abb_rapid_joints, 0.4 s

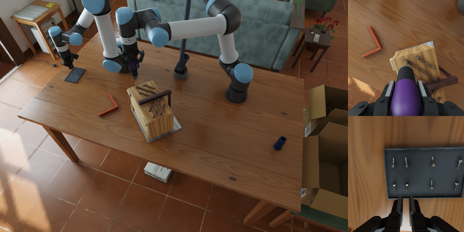R joints -83 1 138 139 90 2, 236 -765 51, 0 1 -100, 100 8 0, 10. L joints 48 20 64 84 90 78, 387 -144 362, 0 0 -100, -50 86 0, 35. Camera 1204 375 1169, -57 -20 -80, -34 94 0
T_ROB_R: MoveAbsJ [-83.2,1.0,138.0,138.8,89.8,2.2], vmax, fine, tool0;
T_ROB_R: g_MoveTo 10.0;
T_ROB_L: MoveAbsJ [48.1,20.4,63.6,84.1,90.3,78.3], vmax, fine, tool0;
T_ROB_L: g_MoveTo 35.5;

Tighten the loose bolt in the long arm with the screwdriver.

T_ROB_R: MoveAbsJ [-83.1,1.2,138.5,139.5,89.8,2.3], vmax, fine, tool0;
T_ROB_L: MoveAbsJ [48.2,20.3,64.3,84.8,90.3,78.3], vmax, fine, tool0;
T_ROB_L: g_MoveTo 25.7;
